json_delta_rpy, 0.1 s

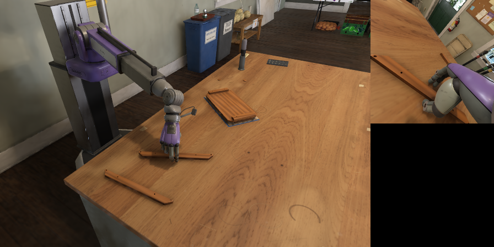R 778 -256 20, -2 -1 -100, 50 -87 0, 41, tips 14 19 122, 24 76 123, 6 76 123, -8 31 77, -18 32 69. Base. Camera 1244 -839 698, -47 67 -58, 83 56 -2

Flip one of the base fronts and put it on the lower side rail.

{"arm": {"position": {"x": 0.0, "y": 0.0, "z": 3.5}, "grip": 0.45}}
